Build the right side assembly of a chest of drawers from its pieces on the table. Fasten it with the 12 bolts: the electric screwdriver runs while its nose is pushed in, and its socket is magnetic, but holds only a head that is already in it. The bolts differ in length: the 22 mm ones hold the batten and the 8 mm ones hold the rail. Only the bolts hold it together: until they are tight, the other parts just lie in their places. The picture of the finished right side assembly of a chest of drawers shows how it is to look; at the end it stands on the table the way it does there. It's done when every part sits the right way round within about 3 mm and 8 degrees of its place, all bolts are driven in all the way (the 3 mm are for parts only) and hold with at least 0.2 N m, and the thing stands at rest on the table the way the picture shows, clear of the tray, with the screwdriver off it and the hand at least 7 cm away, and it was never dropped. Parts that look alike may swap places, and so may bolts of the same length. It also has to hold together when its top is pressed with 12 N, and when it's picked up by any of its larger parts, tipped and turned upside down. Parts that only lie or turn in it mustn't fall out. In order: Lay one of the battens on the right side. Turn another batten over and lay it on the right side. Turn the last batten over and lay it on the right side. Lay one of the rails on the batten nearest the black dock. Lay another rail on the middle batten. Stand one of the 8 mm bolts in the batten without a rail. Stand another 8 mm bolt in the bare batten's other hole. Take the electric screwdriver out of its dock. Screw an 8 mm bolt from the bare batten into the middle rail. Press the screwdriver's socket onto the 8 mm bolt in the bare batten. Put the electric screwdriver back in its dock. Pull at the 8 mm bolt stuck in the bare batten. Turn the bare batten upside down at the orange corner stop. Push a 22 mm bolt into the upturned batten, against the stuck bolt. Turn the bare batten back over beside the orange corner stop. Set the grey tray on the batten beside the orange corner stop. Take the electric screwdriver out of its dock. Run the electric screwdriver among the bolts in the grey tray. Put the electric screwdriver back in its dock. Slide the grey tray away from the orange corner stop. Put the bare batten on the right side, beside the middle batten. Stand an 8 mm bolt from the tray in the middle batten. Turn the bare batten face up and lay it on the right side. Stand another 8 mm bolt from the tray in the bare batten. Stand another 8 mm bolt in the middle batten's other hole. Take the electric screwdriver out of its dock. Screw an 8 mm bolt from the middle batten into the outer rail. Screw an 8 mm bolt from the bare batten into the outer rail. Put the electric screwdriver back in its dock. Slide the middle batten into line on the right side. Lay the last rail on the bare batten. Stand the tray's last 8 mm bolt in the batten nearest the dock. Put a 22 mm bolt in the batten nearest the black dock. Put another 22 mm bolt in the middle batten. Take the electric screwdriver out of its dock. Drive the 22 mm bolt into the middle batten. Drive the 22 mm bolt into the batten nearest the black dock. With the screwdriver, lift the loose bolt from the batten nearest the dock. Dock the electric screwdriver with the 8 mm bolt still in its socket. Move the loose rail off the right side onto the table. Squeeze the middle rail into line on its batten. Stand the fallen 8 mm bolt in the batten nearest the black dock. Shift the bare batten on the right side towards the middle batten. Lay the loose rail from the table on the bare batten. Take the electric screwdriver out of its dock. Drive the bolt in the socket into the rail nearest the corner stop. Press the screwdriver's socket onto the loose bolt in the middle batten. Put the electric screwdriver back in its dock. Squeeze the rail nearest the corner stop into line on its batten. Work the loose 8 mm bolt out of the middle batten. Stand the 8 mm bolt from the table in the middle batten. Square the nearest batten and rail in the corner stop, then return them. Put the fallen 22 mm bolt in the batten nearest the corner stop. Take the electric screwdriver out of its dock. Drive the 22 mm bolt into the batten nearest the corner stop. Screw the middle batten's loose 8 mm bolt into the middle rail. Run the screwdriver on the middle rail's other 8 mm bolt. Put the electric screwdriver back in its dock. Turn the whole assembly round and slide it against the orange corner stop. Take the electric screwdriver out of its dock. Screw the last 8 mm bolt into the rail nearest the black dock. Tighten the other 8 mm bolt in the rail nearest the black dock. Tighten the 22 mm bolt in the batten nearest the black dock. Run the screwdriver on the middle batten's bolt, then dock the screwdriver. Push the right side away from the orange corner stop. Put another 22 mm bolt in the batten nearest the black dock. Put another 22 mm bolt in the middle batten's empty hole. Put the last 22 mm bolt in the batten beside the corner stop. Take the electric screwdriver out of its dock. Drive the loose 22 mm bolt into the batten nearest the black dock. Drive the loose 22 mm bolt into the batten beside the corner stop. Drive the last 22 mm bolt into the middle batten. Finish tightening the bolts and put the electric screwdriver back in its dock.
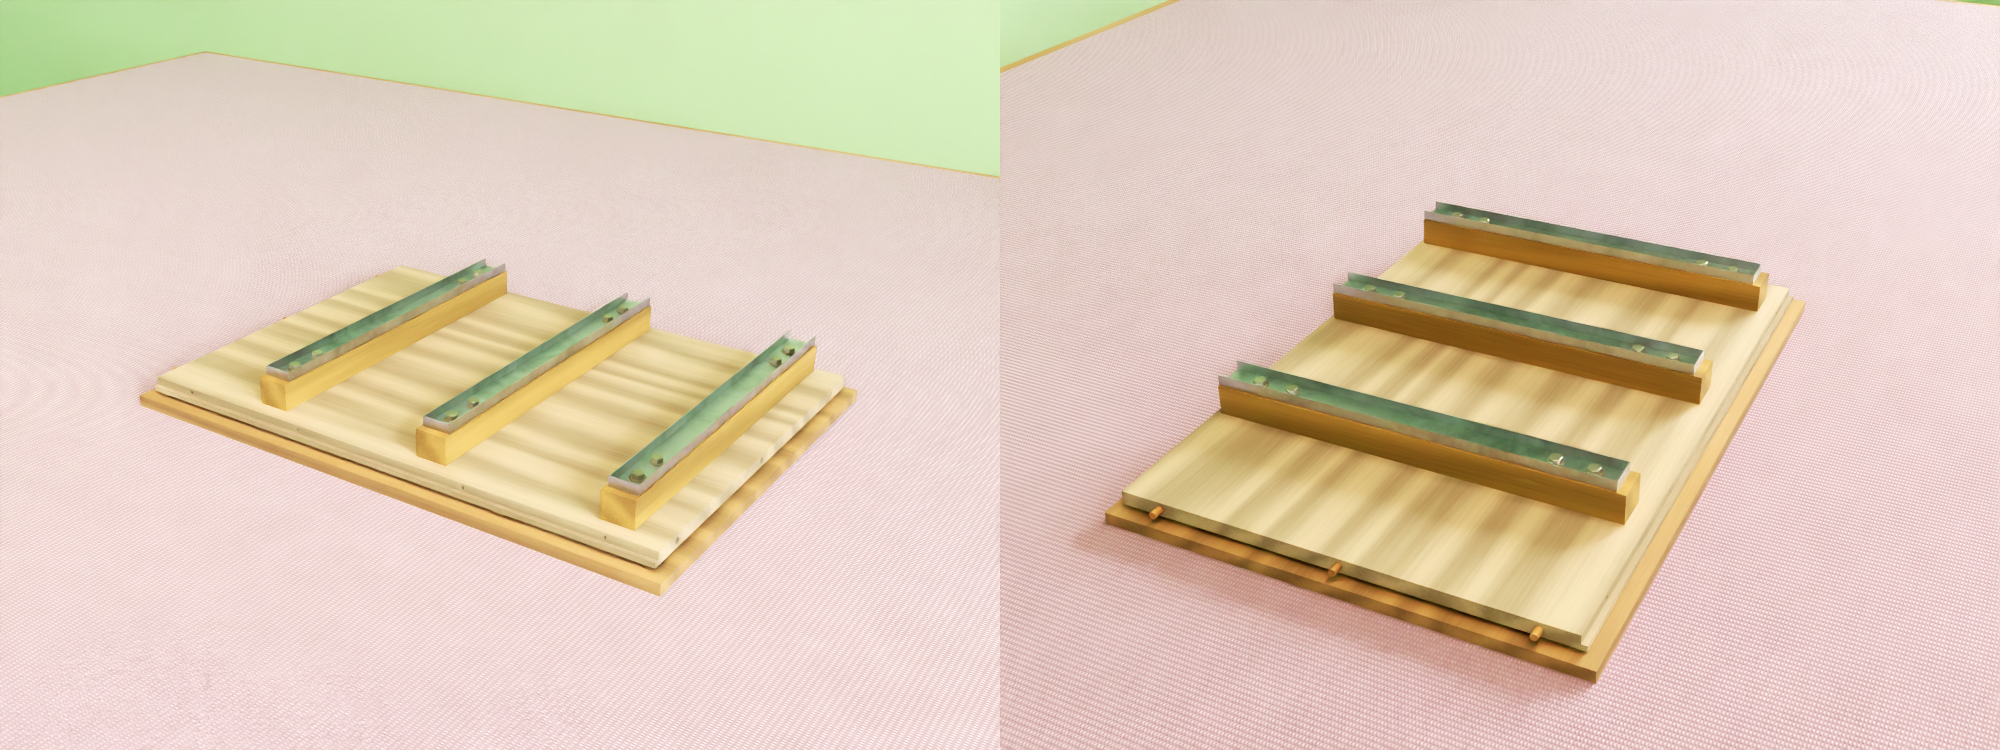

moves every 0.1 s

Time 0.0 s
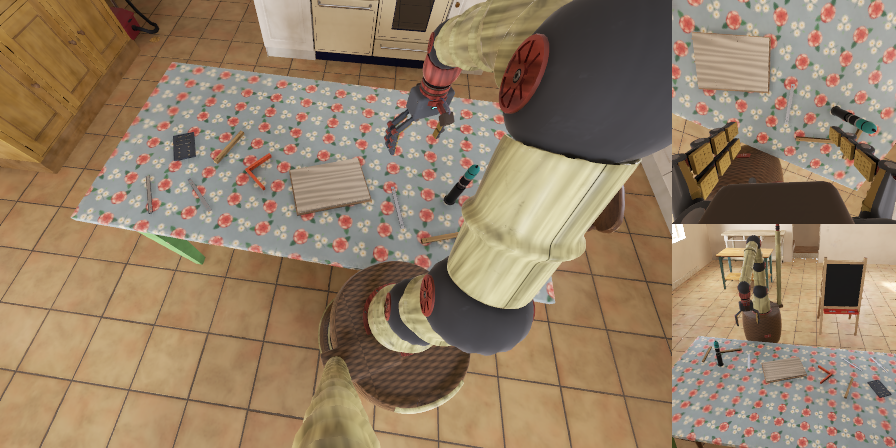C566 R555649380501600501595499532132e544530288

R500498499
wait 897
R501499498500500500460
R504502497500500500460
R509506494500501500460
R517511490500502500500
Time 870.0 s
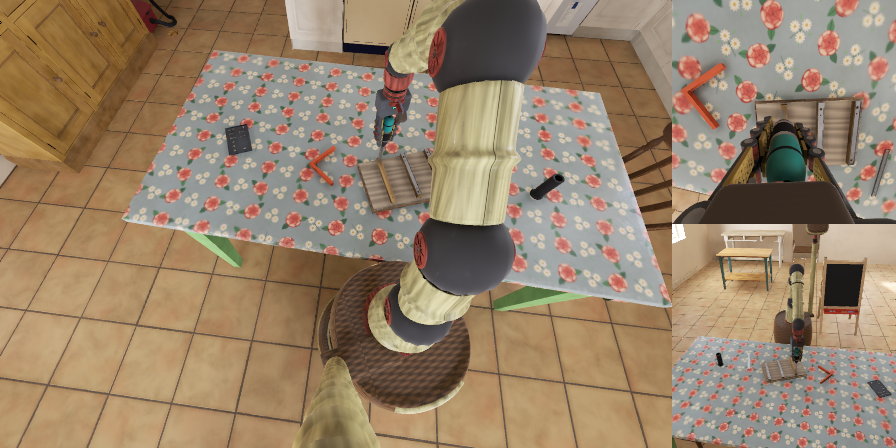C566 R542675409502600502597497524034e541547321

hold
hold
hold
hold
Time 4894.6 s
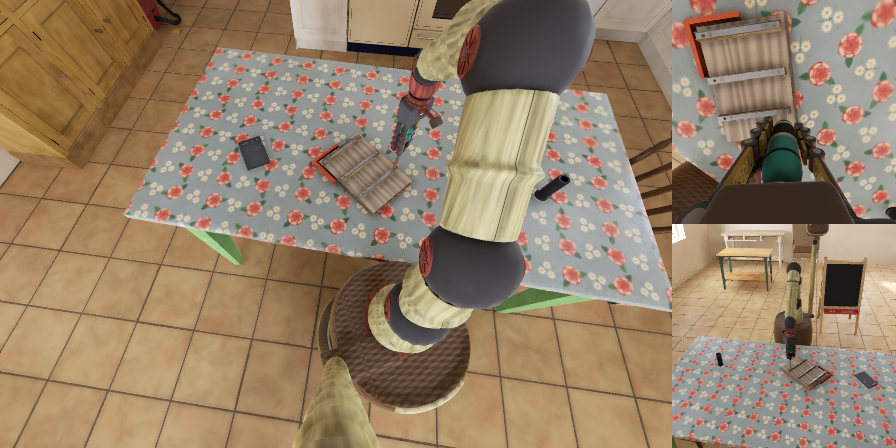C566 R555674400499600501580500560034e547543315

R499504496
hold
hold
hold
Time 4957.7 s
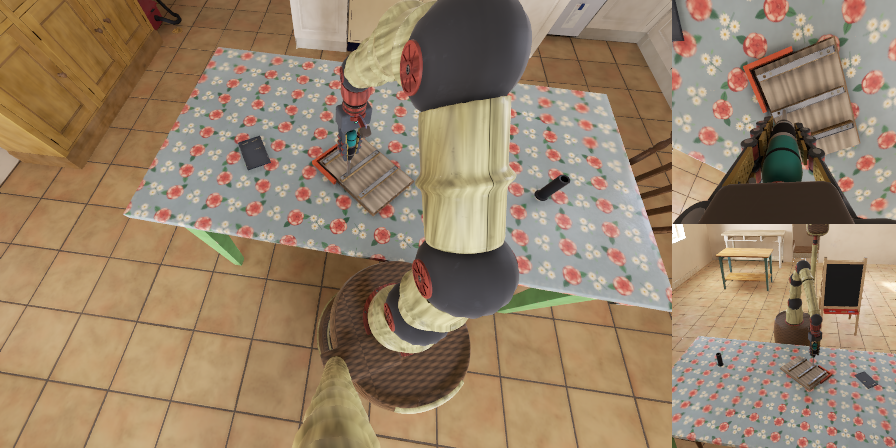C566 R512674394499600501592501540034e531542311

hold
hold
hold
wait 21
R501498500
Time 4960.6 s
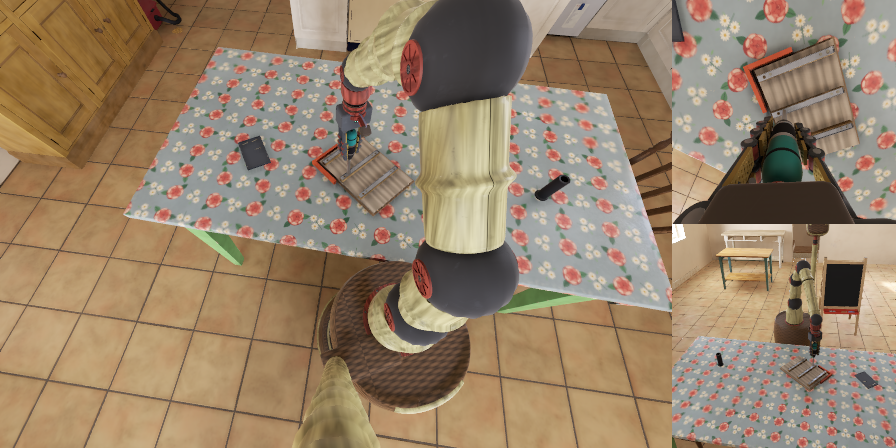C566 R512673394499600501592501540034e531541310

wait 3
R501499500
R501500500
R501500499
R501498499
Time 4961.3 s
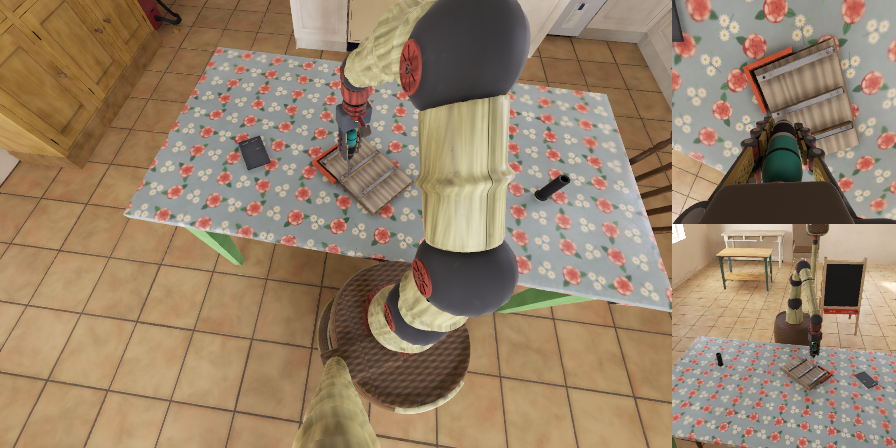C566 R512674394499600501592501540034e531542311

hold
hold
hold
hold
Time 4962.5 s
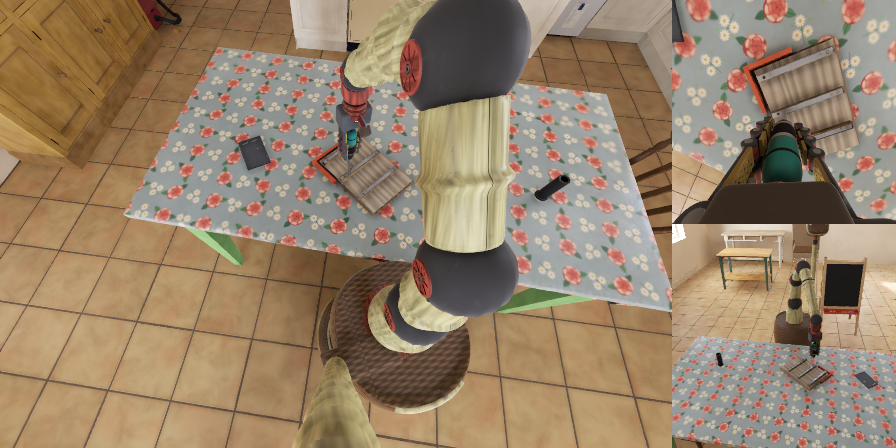C566 R512674394499600501592501540034e531542311

hold
hold
hold
hold
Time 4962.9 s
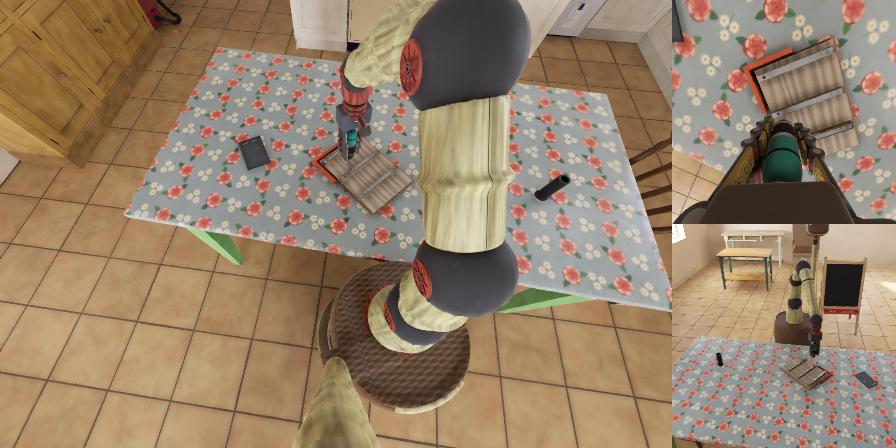C566 R512674394499600501592501540034e531542311

hold
hold
hold
hold
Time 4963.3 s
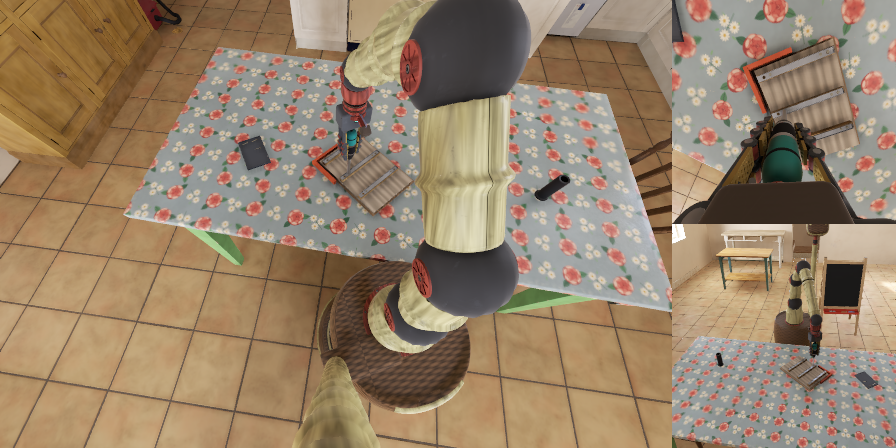C566 R512674394499600501592501540034e531542311

hold
hold
hold
hold
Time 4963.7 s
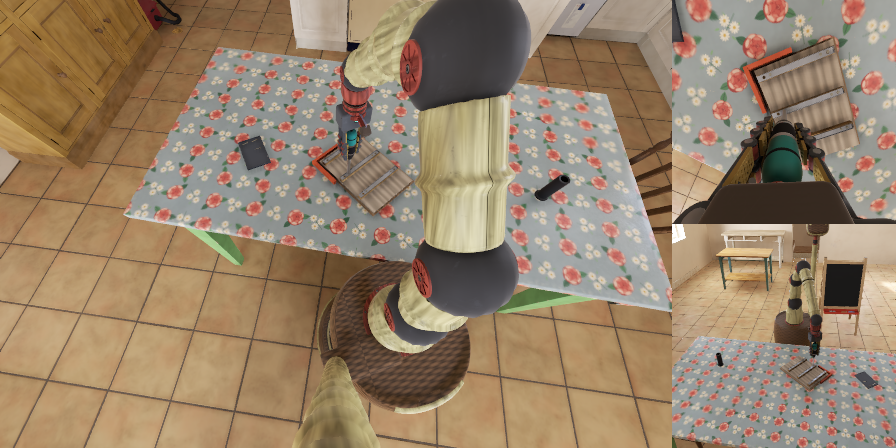C566 R512674394499600501592501540034e531542311

hold
hold
hold
hold
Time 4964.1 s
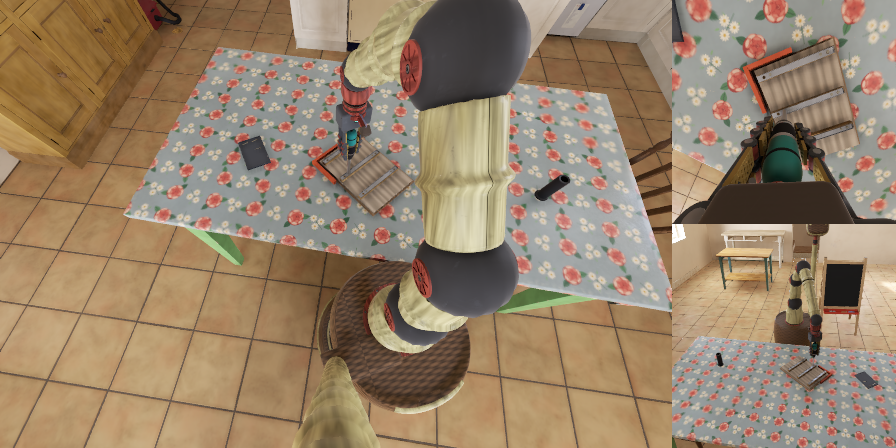C566 R512674394499600501592501540034e531542311

R501497499
hold
R501496499
hold
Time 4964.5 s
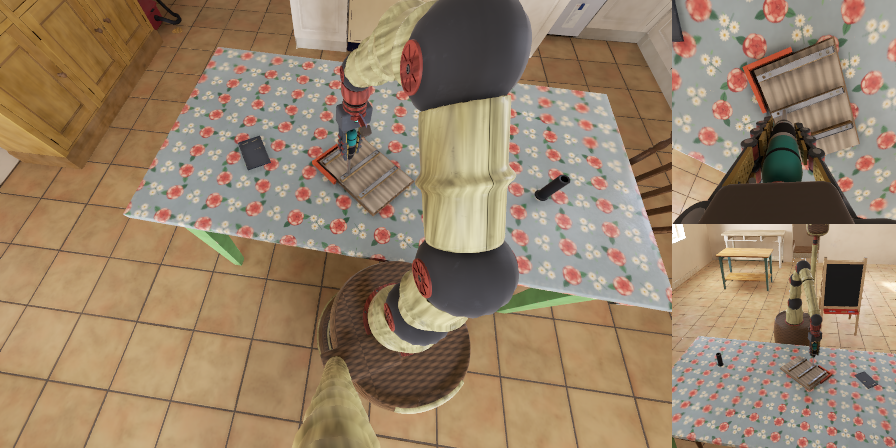C566 R512674394499600501592501540034e531542310

hold
hold
R500498498
R500499498
hold
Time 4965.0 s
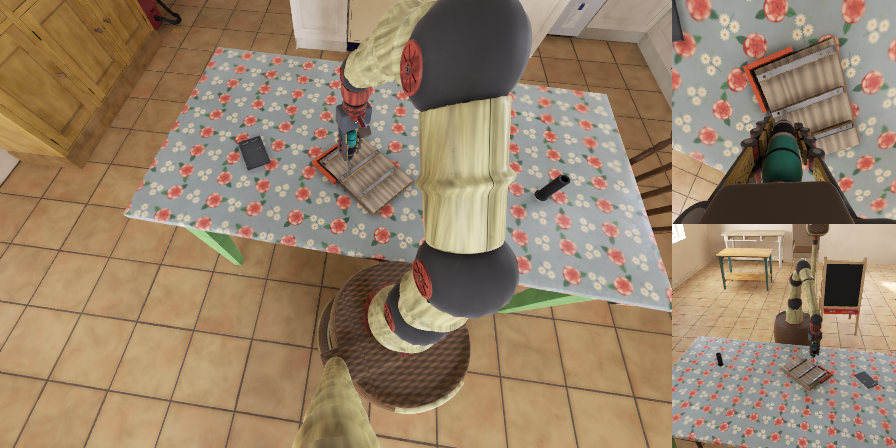C566 R512674393499600501592501540034e531542310

R501499499
R501500499
R501497499
hold
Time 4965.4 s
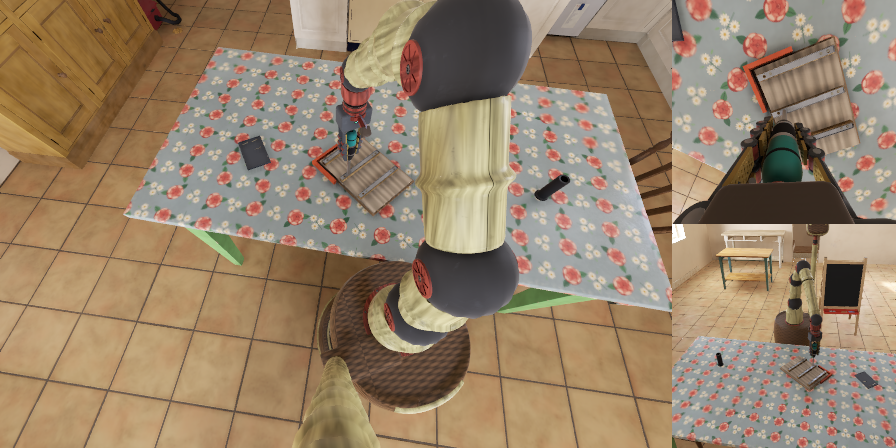C566 R512674393499600501592501540034e531542310

hold
hold
hold
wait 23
R501496500
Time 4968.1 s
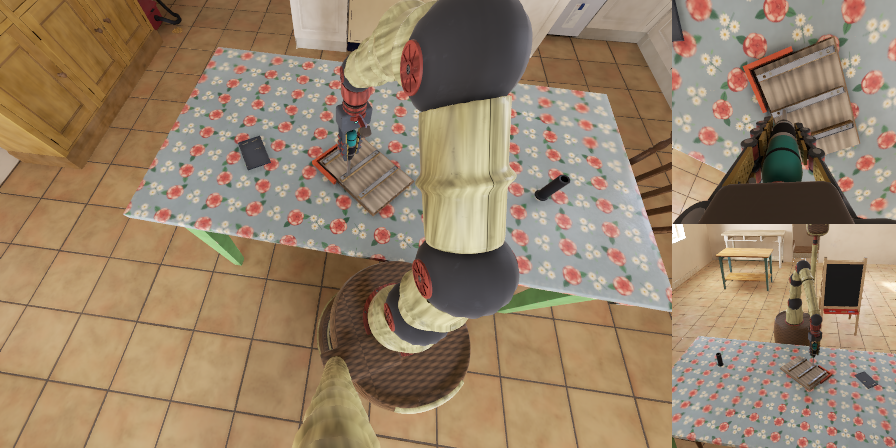C566 R512674393499600501592501540034e531542310

hold
R500497500
R500499499
R501500499
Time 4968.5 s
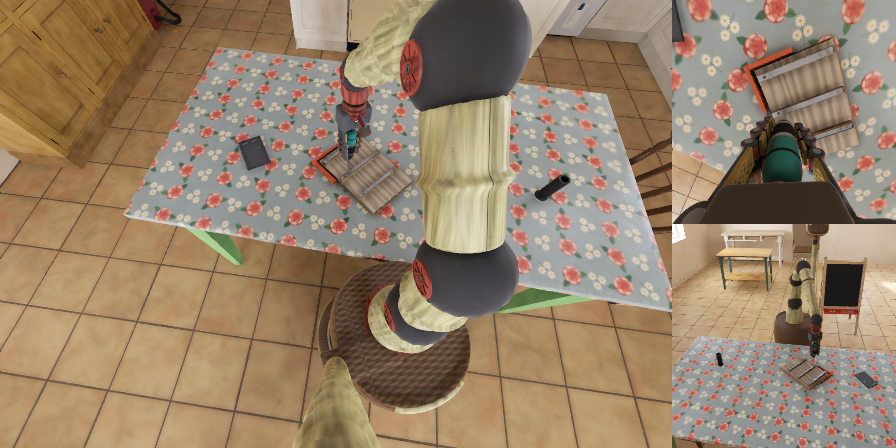C566 R512674394499600501592501540034e531542310

R501500499
R501500499
R501497499
hold
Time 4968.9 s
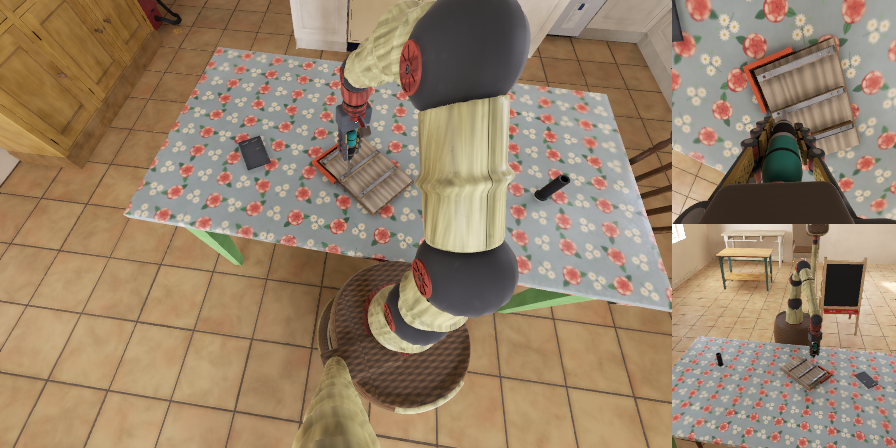C566 R512674394499600501592501540034e531542311

hold
hold
hold
hold
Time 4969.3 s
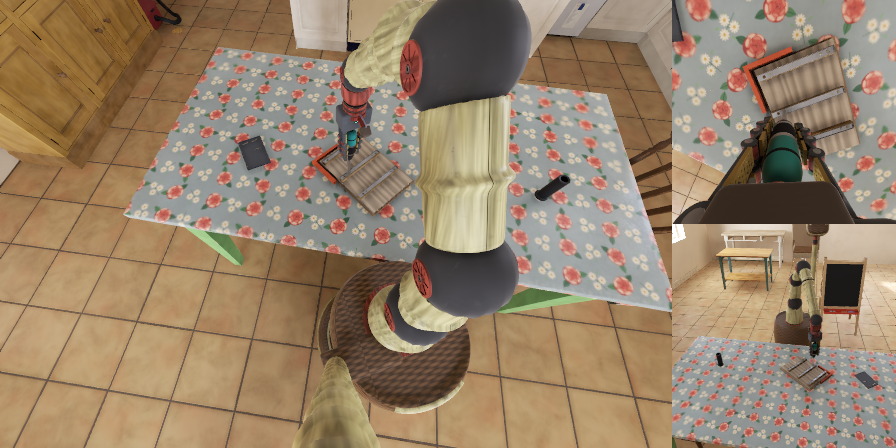C566 R512674394499600501592501540034e531542310

hold
hold
hold
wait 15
R501499499
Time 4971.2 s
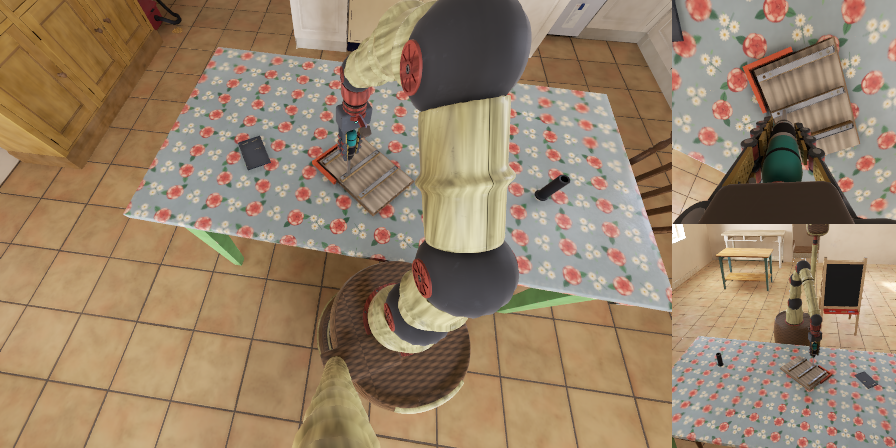C566 R512674394499600501592501540034e531542311

R501501498
R501503498
R501504498
hold
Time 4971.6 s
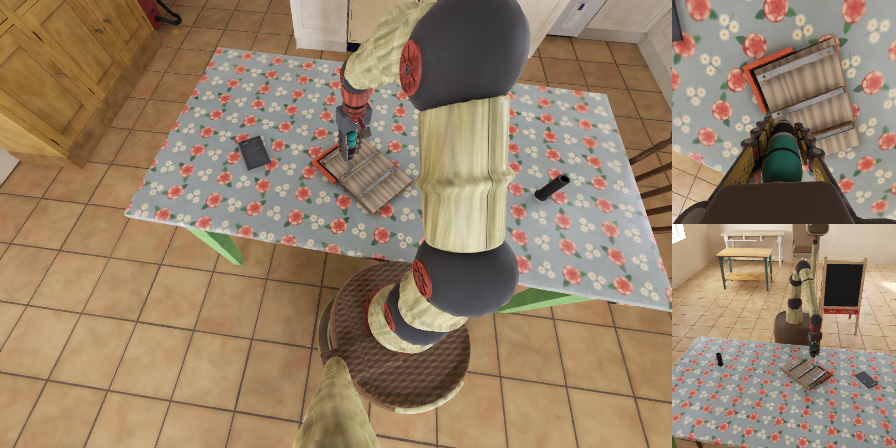C566 R512675394499600502592501540034e531542311

hold
hold
R501502498
hold
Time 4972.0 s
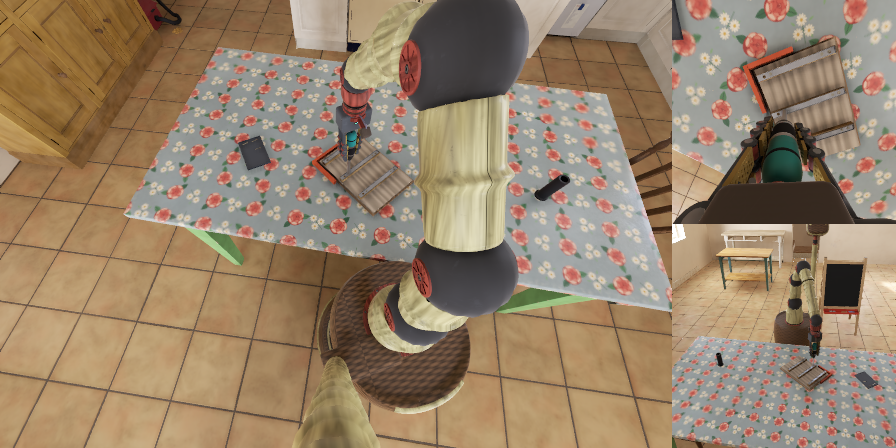C566 R512675394499600501591501541034e531542311

R501502498
R501503498
hold
hold
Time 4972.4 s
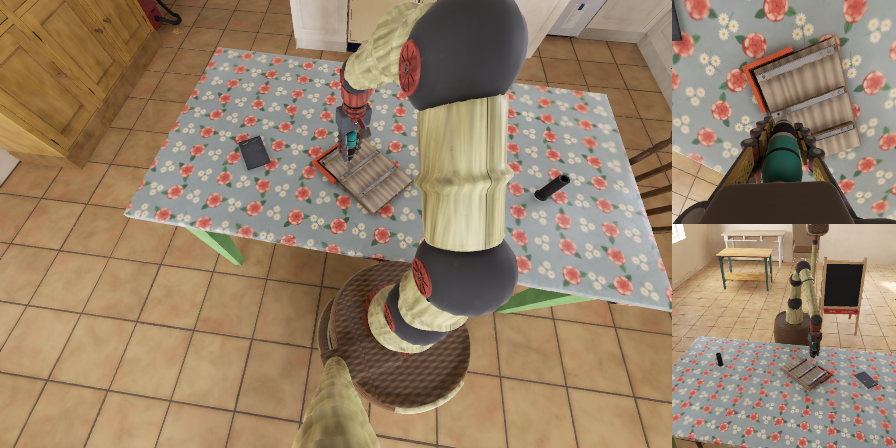C566 R512675394499600502592501540034e531542312

hold
hold
R501503498
hold
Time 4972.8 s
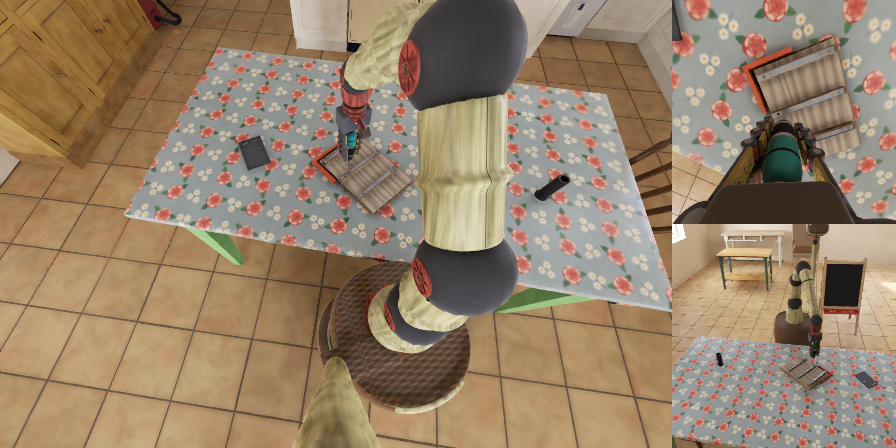C566 R512675394499600502592501540034e531542312

hold
hold
R501503498
hold
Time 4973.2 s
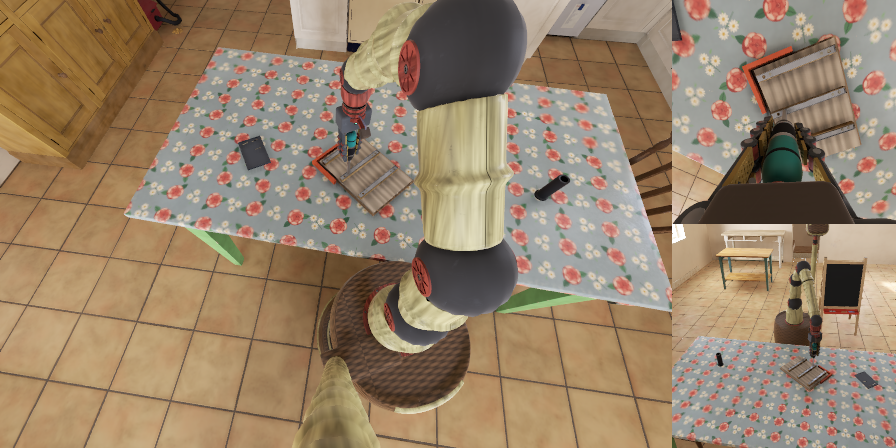C566 R512675394499600501592501540034e531542312

hold
hold
hold
hold
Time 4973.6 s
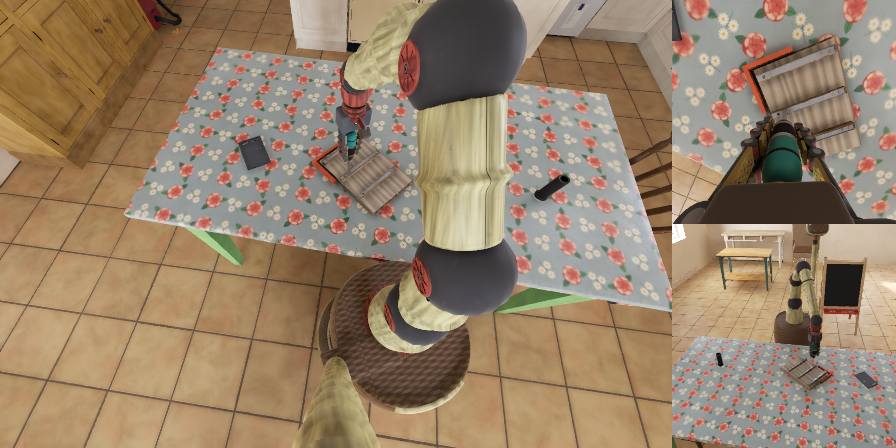C566 R512675394499600501592501540034e531542312

hold
R501502498500497500500
R501499498500493500500
R501487497500494500500
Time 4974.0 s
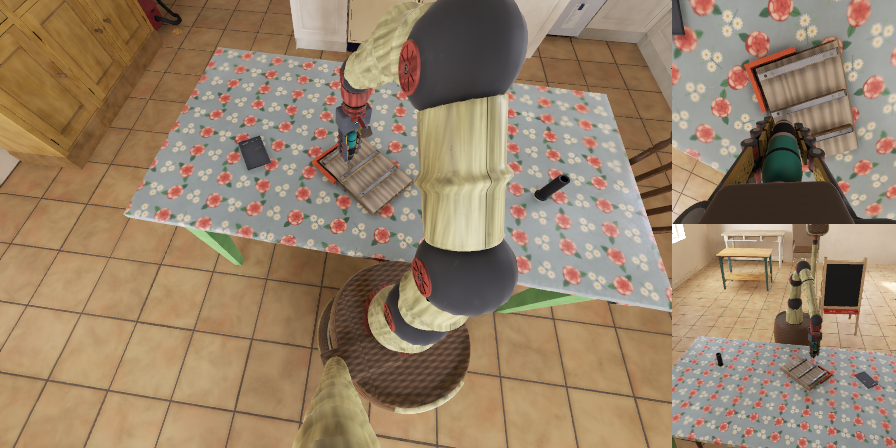C566 R512674394499600501589501545034e531542312

R501473497
R501471500
R499480503
R499492503
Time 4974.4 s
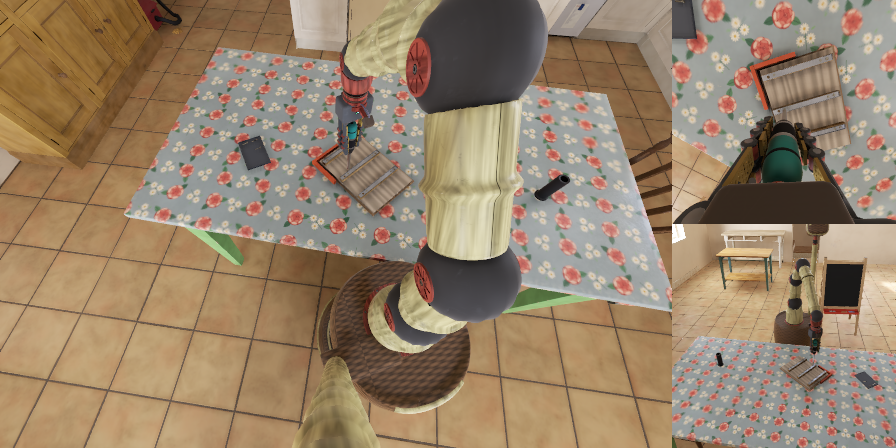C566 R511666394499600501589501546034e532539308

hold
hold
R501497499
hold
